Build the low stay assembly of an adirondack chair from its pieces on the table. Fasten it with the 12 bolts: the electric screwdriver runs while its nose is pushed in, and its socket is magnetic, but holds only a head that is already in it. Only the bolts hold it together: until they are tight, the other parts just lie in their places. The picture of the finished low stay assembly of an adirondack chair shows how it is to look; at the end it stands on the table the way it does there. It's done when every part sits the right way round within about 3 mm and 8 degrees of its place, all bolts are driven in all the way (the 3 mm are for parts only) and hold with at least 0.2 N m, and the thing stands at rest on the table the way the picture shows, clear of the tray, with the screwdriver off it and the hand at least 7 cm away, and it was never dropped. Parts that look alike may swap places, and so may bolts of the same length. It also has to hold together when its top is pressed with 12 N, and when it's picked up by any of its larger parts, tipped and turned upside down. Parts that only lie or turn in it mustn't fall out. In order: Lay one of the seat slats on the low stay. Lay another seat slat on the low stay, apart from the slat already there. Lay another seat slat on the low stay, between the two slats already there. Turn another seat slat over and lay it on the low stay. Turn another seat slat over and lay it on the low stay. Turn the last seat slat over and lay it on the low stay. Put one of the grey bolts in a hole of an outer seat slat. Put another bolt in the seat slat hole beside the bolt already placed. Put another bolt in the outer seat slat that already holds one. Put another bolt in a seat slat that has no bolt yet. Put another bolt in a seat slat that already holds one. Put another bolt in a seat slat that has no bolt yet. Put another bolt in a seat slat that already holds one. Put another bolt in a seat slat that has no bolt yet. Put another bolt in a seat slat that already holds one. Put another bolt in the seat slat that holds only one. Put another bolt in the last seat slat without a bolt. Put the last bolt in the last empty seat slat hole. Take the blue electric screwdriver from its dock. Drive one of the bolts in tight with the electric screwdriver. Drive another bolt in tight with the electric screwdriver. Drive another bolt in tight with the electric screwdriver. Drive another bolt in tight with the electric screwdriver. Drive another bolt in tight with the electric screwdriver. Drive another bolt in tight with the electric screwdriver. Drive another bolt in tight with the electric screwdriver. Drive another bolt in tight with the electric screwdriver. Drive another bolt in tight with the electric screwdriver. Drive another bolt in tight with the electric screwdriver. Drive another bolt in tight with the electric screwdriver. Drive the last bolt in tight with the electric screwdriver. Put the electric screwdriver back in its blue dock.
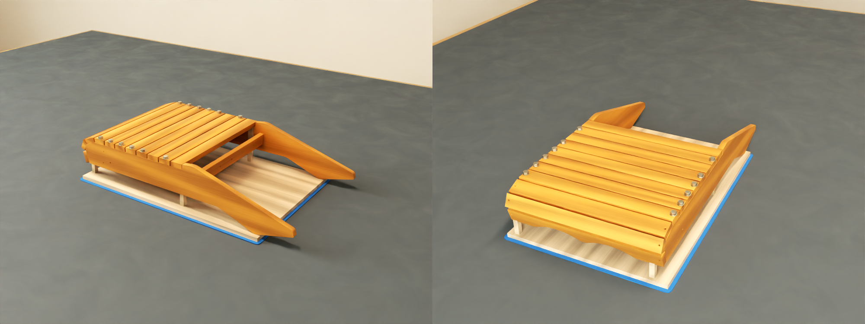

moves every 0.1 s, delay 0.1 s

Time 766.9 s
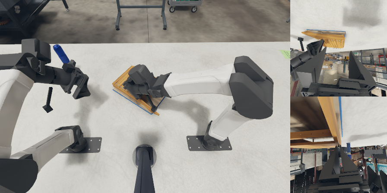C557 R482640346441565547447512416008 L435615331546577544429502571070

hold
hold
hold
hold
